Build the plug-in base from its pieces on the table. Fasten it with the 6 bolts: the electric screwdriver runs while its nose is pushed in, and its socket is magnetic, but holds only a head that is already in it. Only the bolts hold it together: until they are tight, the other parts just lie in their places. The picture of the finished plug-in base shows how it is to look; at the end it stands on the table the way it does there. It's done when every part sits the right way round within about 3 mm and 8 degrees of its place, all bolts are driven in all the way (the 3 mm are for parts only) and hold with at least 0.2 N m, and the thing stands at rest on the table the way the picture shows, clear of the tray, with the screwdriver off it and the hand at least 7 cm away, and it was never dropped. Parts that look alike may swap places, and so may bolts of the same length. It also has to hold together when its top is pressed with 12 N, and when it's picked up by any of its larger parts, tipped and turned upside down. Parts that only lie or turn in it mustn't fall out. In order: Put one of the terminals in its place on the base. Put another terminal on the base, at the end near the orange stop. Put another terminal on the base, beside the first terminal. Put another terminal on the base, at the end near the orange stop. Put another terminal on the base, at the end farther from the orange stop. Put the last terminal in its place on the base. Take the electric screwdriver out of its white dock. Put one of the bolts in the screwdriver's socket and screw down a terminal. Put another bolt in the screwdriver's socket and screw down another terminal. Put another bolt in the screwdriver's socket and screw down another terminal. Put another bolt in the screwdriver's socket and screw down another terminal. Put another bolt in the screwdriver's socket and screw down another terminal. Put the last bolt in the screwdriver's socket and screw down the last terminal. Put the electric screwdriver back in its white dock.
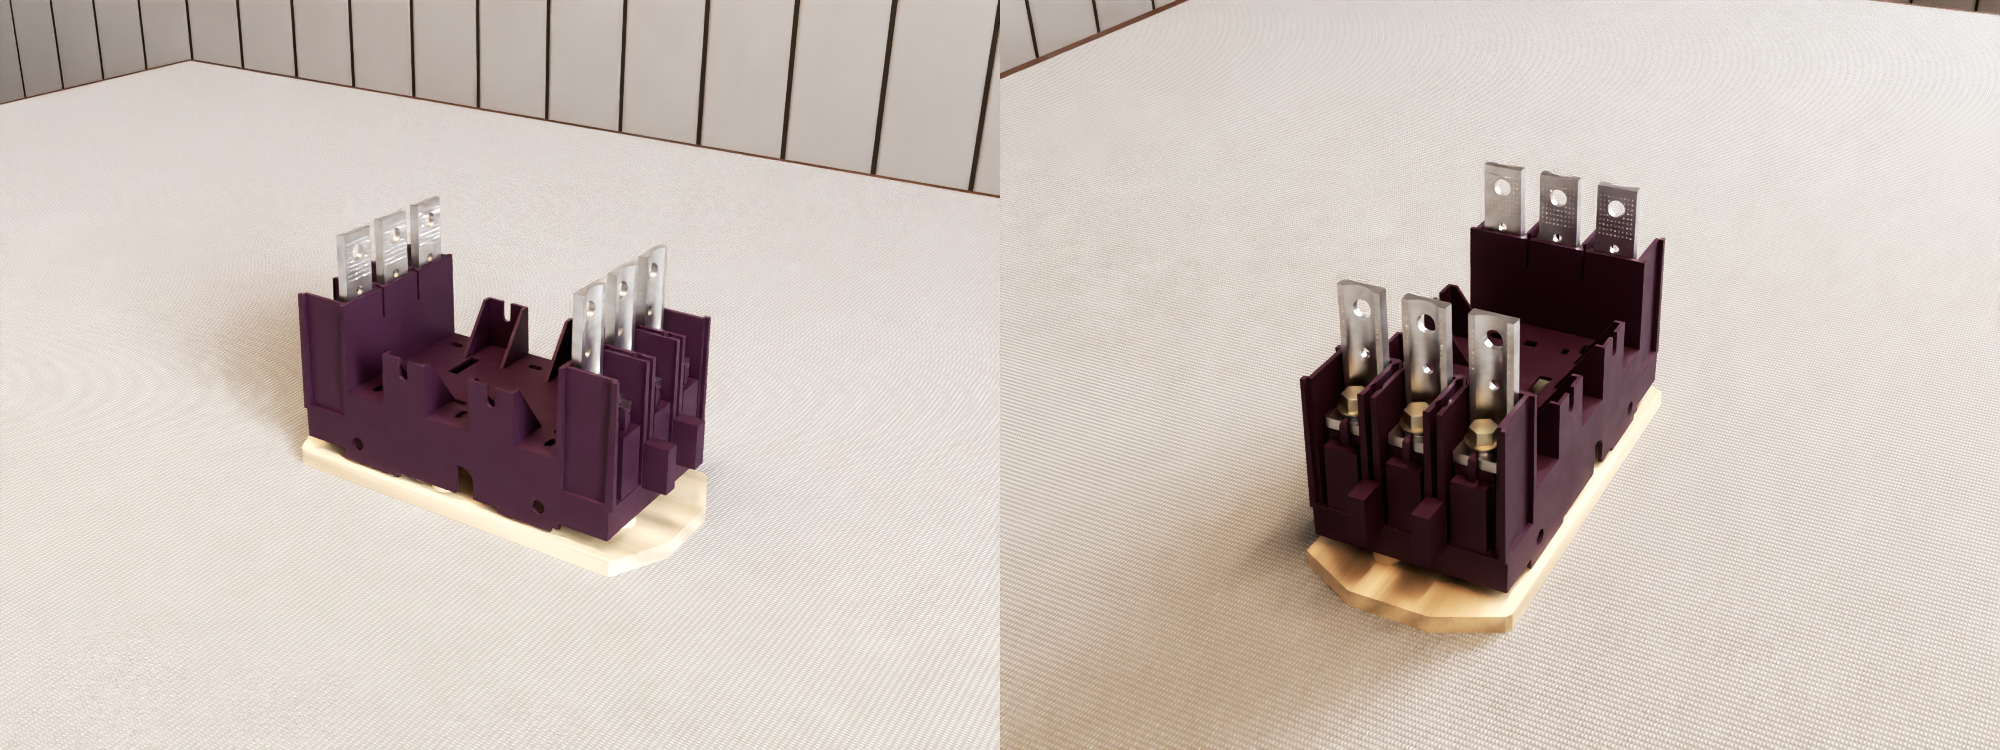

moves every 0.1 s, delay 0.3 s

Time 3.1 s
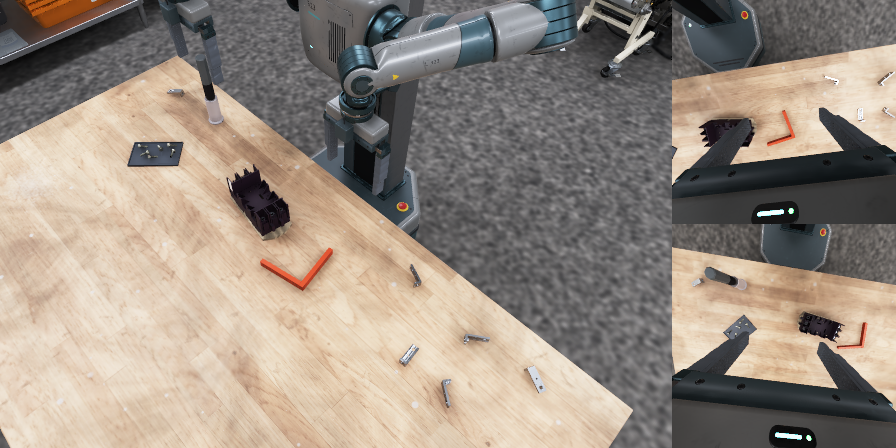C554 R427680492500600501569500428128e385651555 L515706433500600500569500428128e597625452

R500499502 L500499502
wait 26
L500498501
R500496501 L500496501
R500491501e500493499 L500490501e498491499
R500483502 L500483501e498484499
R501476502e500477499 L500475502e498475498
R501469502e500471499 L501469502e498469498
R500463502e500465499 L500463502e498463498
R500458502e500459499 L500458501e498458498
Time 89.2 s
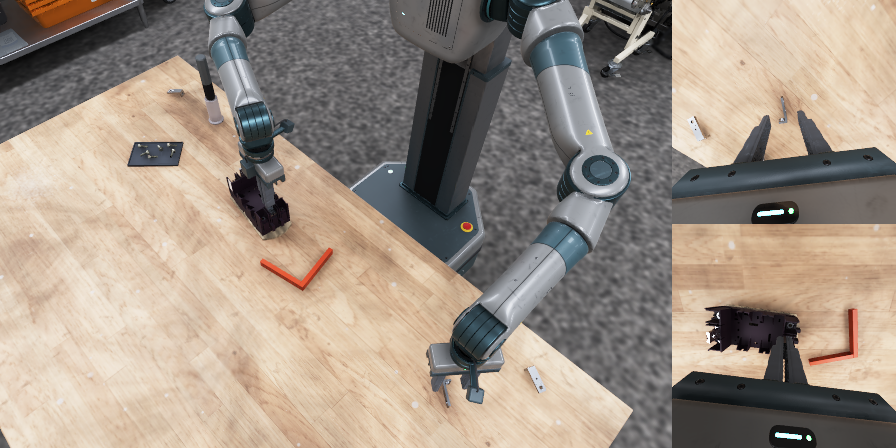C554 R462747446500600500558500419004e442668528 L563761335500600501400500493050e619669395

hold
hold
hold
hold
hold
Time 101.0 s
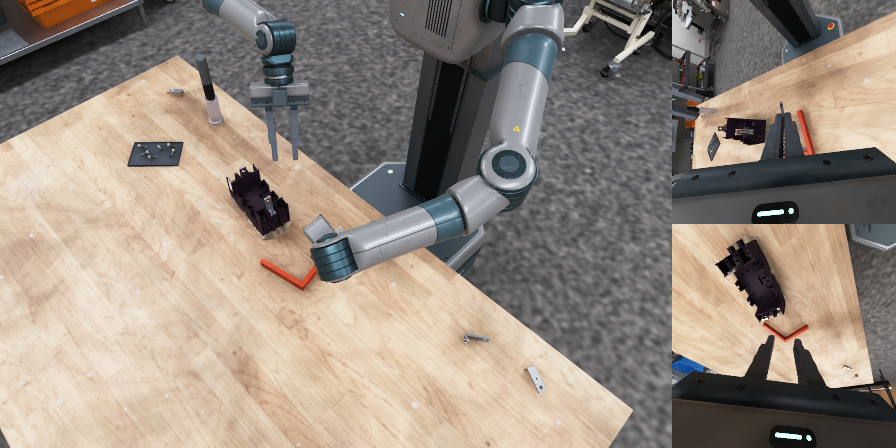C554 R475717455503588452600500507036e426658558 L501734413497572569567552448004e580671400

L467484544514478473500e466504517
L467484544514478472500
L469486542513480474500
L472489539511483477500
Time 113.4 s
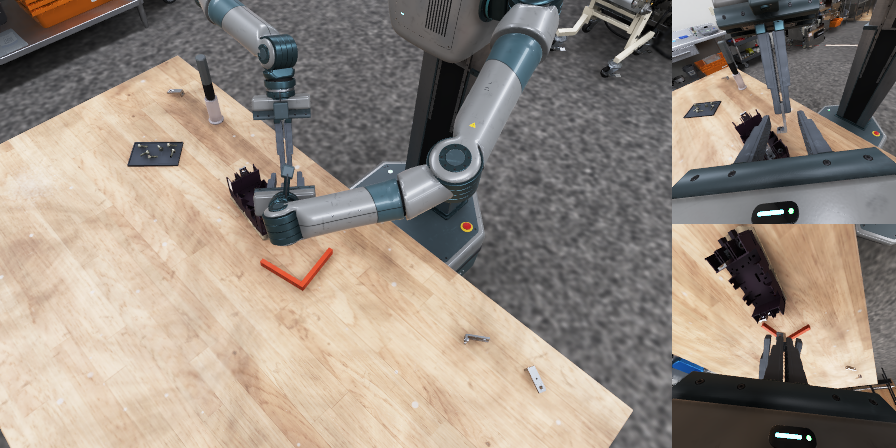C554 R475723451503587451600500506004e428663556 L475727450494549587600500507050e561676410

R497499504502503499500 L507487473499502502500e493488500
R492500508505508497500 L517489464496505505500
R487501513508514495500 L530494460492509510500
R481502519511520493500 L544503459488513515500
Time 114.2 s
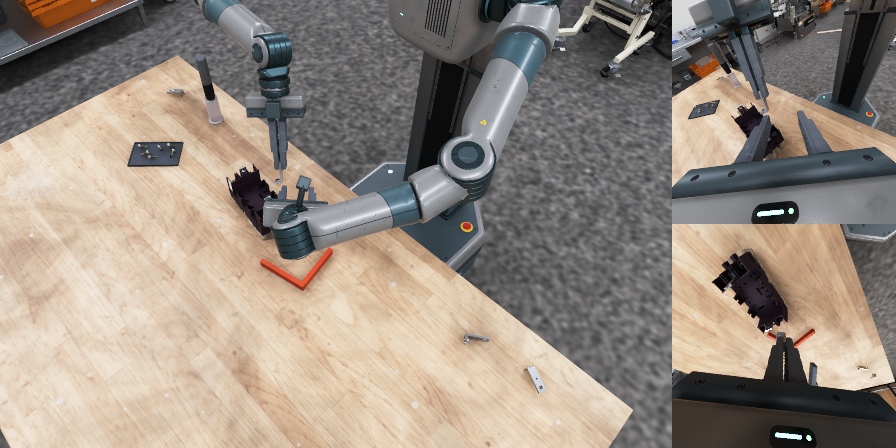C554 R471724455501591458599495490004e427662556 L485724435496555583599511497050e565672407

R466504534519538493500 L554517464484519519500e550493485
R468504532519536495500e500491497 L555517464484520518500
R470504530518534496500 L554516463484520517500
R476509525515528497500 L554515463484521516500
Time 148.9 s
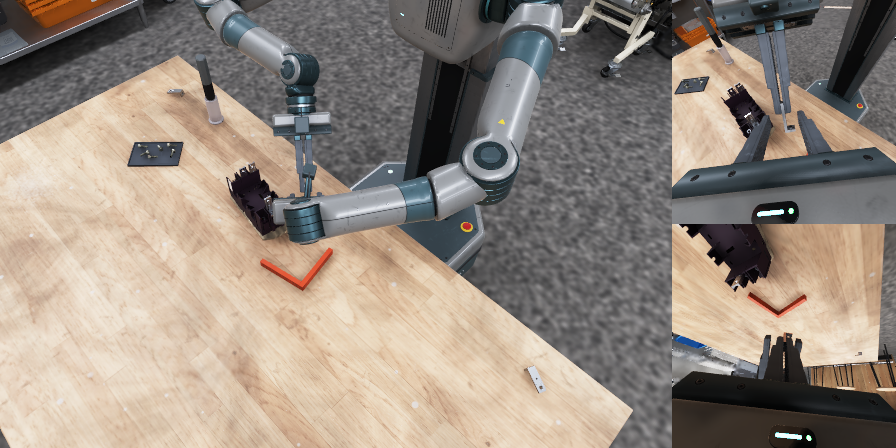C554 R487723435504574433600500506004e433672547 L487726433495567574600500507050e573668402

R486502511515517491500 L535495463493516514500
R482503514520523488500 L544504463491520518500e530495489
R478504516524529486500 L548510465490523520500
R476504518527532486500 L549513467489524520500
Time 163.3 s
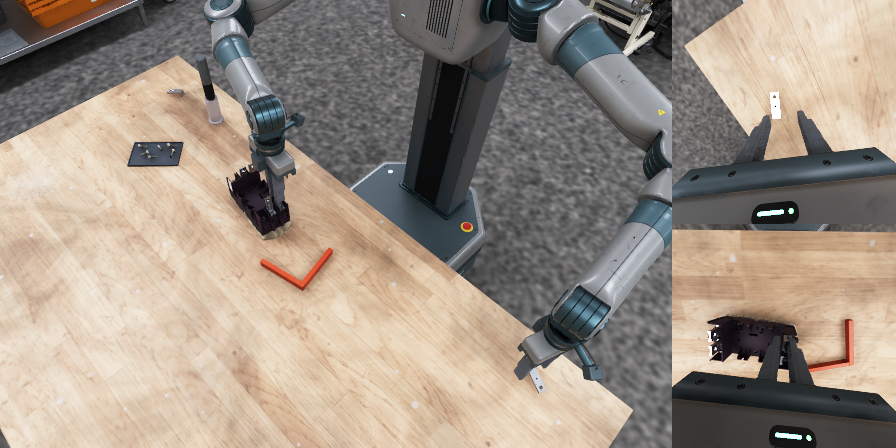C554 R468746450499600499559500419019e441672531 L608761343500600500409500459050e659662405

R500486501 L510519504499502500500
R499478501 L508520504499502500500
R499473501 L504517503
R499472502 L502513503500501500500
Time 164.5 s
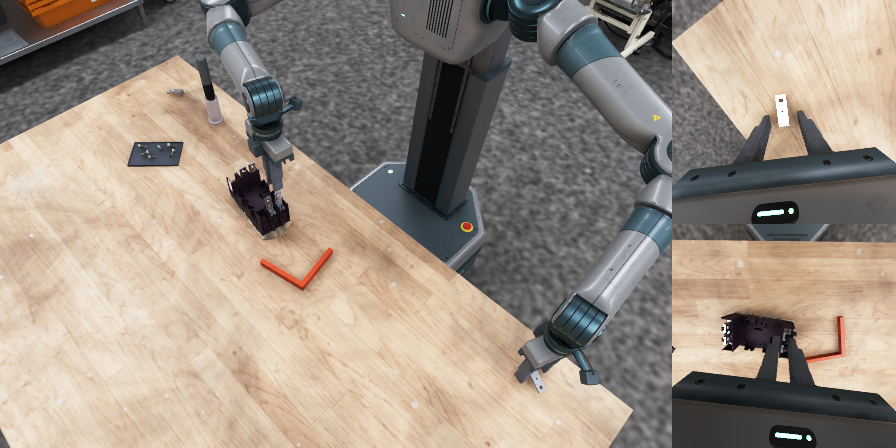C554 R467734450499600500559500419016e439665531 L611771345500600500407500462050e659665405

L500499501500500500460
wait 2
L500498502500500500460
L500498502500500500491
L500498502500500500491
L500498501499500500491
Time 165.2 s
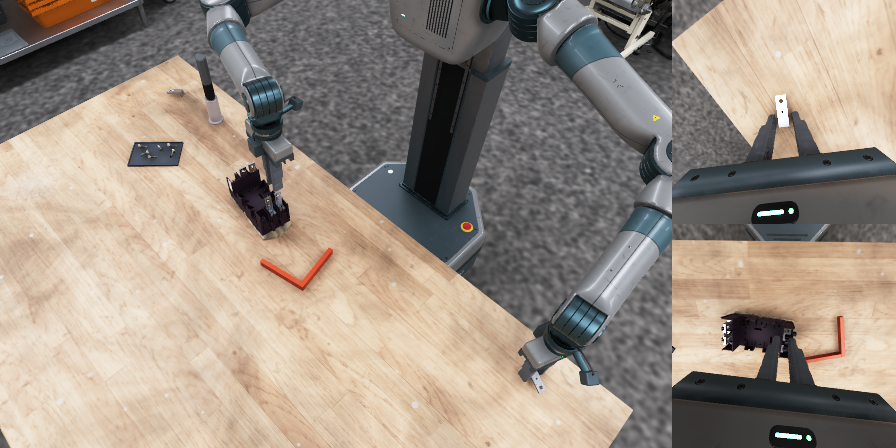C554 R467734450499600500559500419016e439665531 L611771344500600500407500462017e659665405

hold
hold
L500498501500500500500
hold
hold
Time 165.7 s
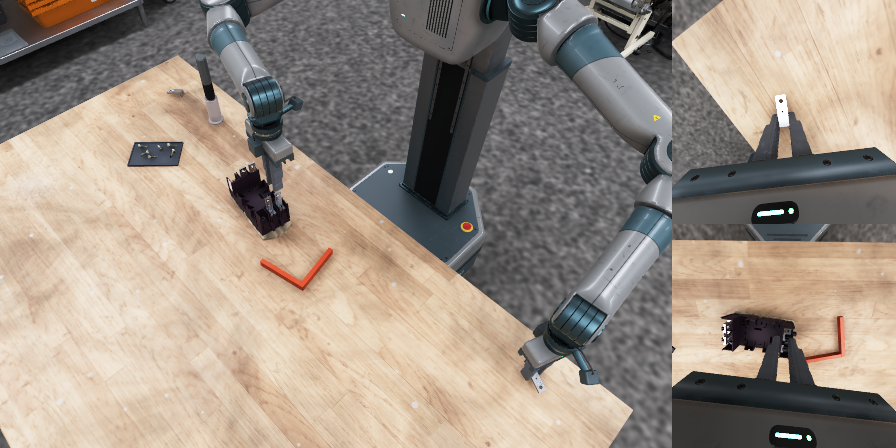C554 R467734450499600500559500419016e439665531 L611771345500600500407500462017e659665405

hold
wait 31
R500499501500500500520
R500497502499501499500 L501495502
R500495504497501498500 L501490502
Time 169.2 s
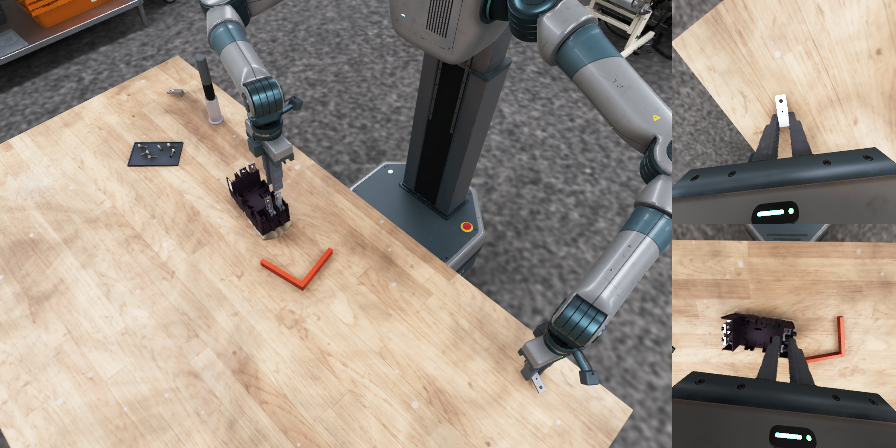C554 R467734450499600500559500419016e439665531 L611771344500600500407500462017e659665405

R501489506492503495500 L499479503500499500500
R502484509486504492500 L497467504501498500500
R503476513480506488500 L487461511503492500500
R504469517475508485500 L476462520506484500500
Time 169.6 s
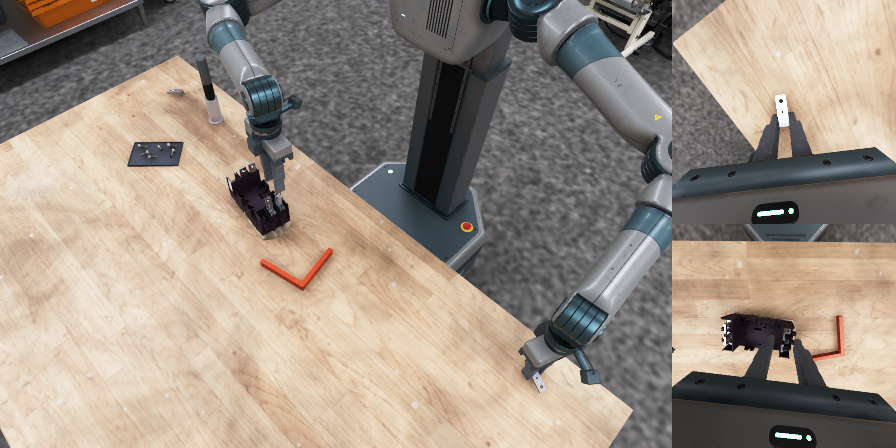C554 R467734450500600498558498419036e439665531 L611770345500600500408500462017e659665405

R504462519471509483500 L464470528509476501500
R503458519469510481500 L457479532510471501500
R503459517470509482500 L454485535511469501500e481502491
R504464514472508483500 L453488536512468501500
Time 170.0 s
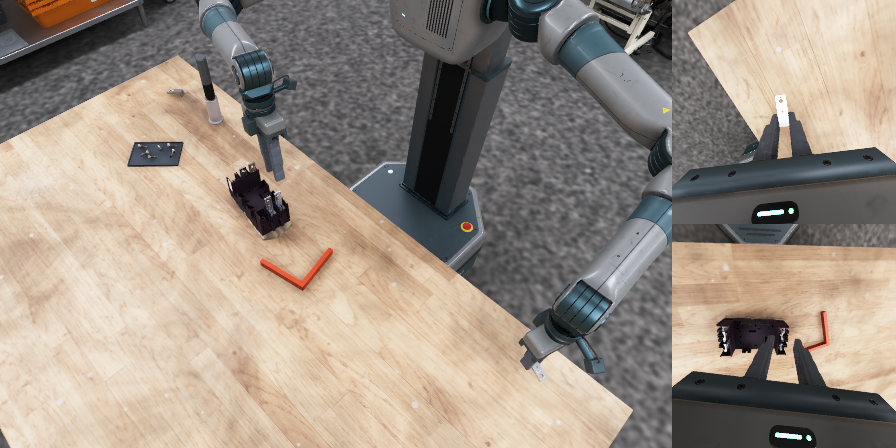C554 R468727453511597477551474418036e432668546 L607759348499600504412501453017e661662406

R505478506479506487500 L453488536513468500500
R507496496486504491500 L453488536513468499500
R507508490 L452487536513468498500
R506512490 L452487536514468497500
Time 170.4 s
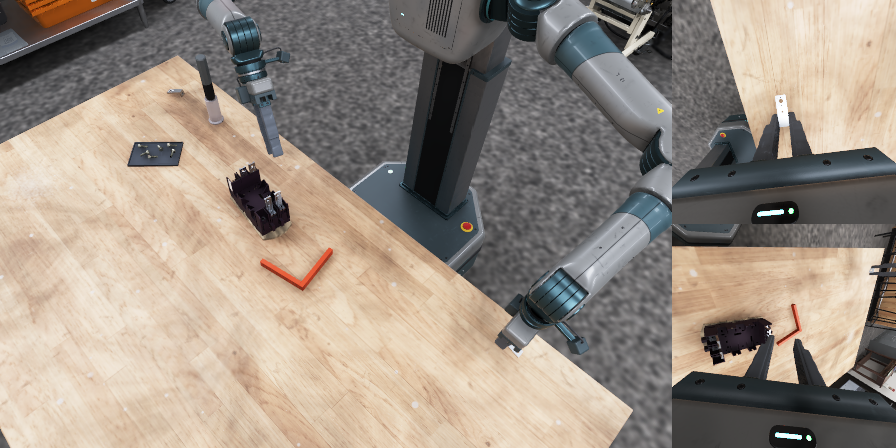C554 R469715458524581447536442427036e426674571 L593754358495599514432507427017e657662404

R504508494 L452488537514468496500
L452488537515469495500e474505491
R501501500 L452488538515469494500
L452486538515470494500
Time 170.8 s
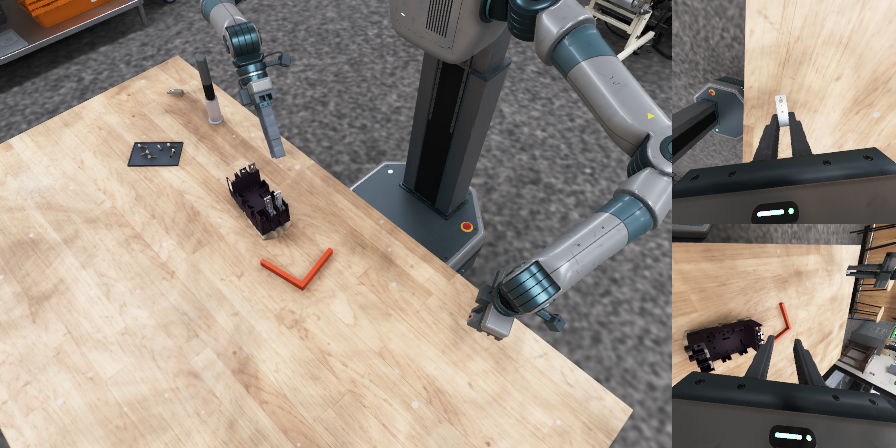C554 R471716455527575439530434432036e427679576 L578751369490596526461520410017e651663402

L451486538515470493500
L452486538516470492500
L452487538516471491500
L452487539517471490500e469505494
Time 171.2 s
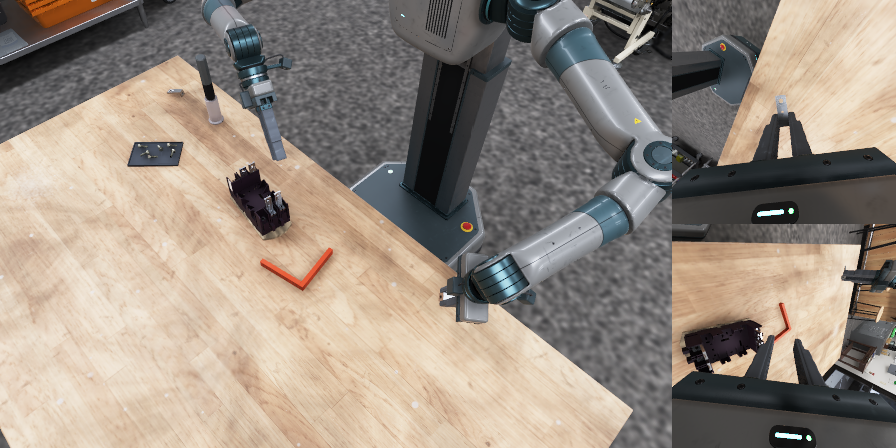C554 R471717455527575439530434432036e427681576 L563747380486592537494536407017e644665399

L452487538517472489500
L451486537517472488500
L451486536517472488500
L452486536518473487500
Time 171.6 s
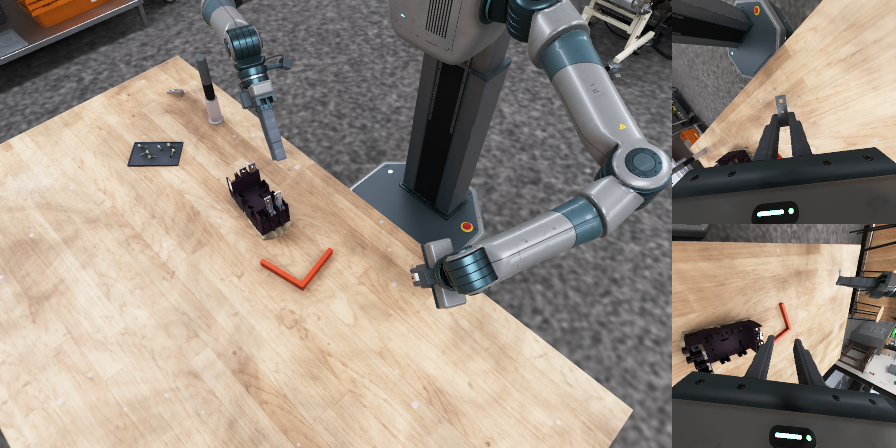C554 R472717455527575439530434432036e427681576 L548744392481586547527551418017e636667397

L452486536518474486500
L451486537519475486500e463507498
L451486537519475485500
L451486537519476484500
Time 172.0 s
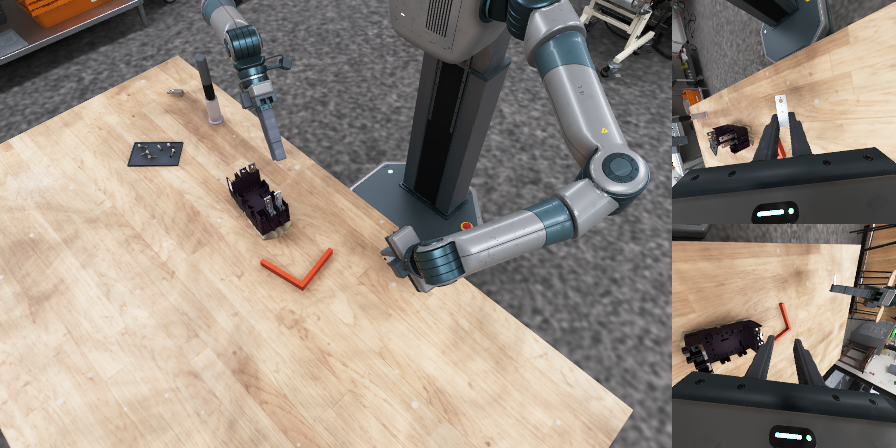C554 R471717455527575439530434432036e428680576 L532740403477579557555558441017e627668396

L452486536519476483500
L452486535520477483500e462506501
L452486535520478482500
L452485535520479482500
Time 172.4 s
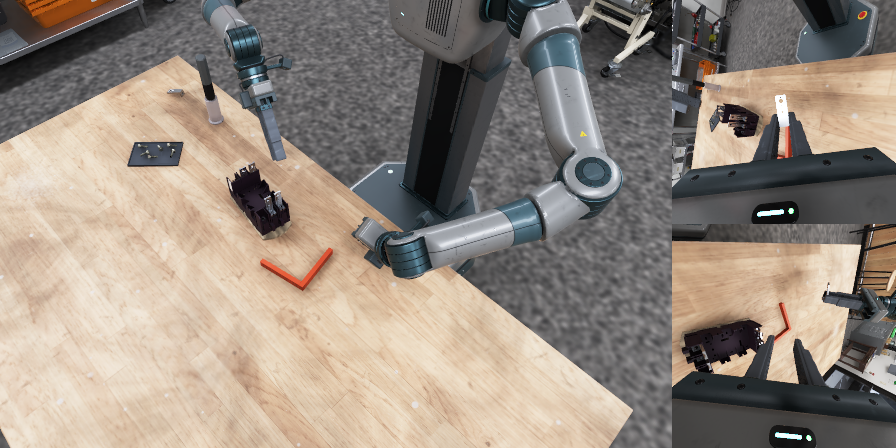C554 R471717455527575439530434432036e428680576 L517736414473571565577556471017e616670395

L451484535520480481500
L451484535521481480500
L452486535521481480500
L453487535521482480500e459507509
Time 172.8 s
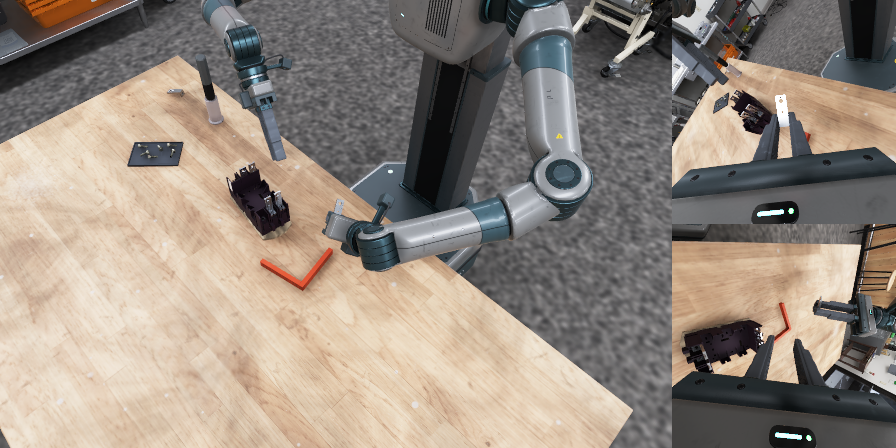C554 R471717455527575439530434432036e428681576 L502732424470561573591542502017e605672396

L456489534519483481500
L460491532517485483500
L467495530513489488500e475516512
L476502529509492492500
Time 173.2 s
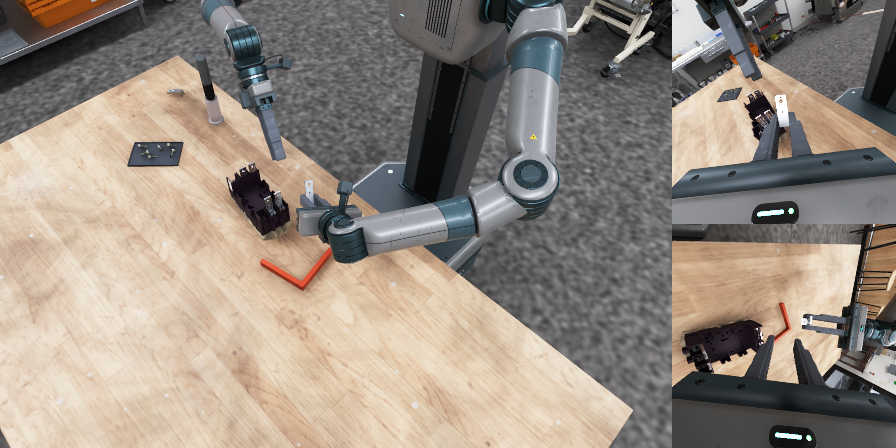C554 R471717455527575439530434432036e427681576 L487728435467551580594518527017e592675398

L485506524
L491506519
R501499501 L495504512
hold
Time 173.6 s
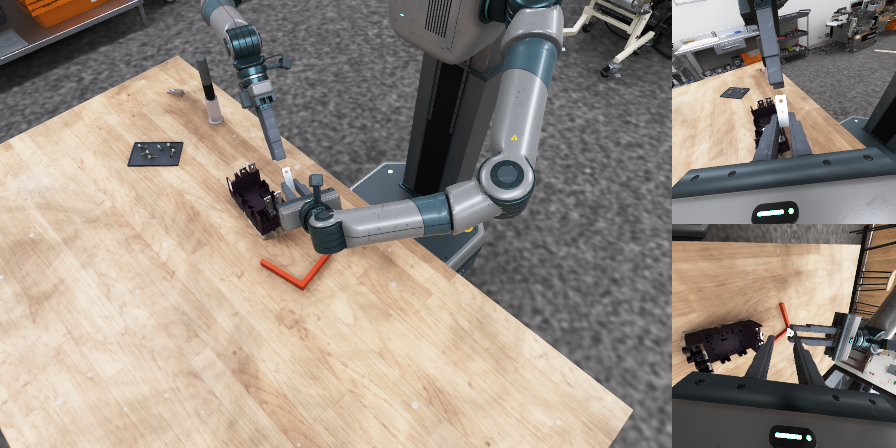C554 R471717455527575439530433432036e427681576 L476727444464544582592501540017e584678401

hold
hold
hold
hold
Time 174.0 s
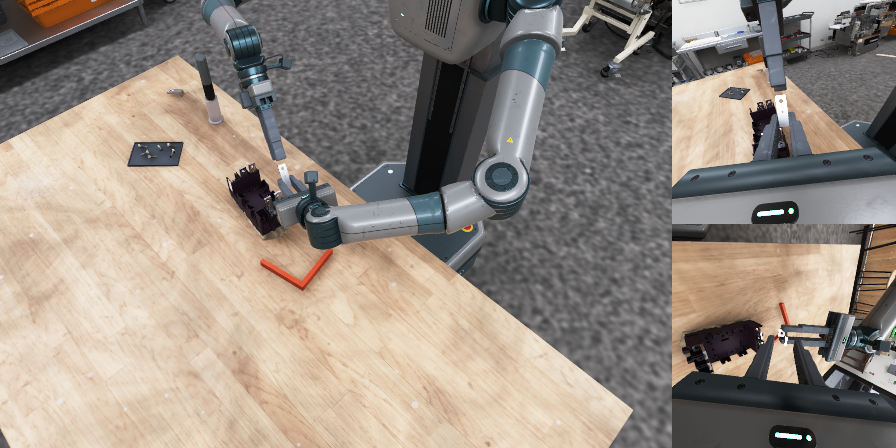C554 R471717455527575439530433432036e427681576 L474729448464544582591499541017e582680402

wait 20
R502500499
R503502496500500501500
R505505493501500501500
R505508491
R506510490
R506511490
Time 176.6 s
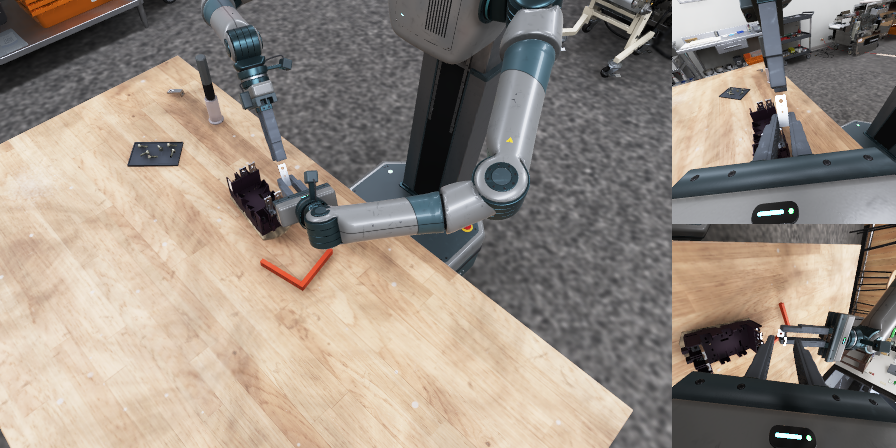C554 R472718454527575439530434432036e428681575 L474729448464544582591499541017e582680402

R506510491
R504509493
hold
hold
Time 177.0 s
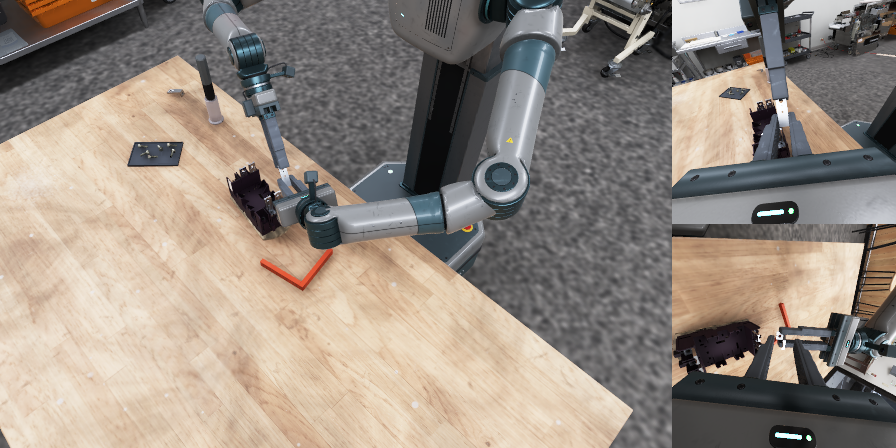C554 R473721451527575440531434431036e429682572 L474729448464544582591499541017e582680402

hold
R501500501500500500464
hold
hold
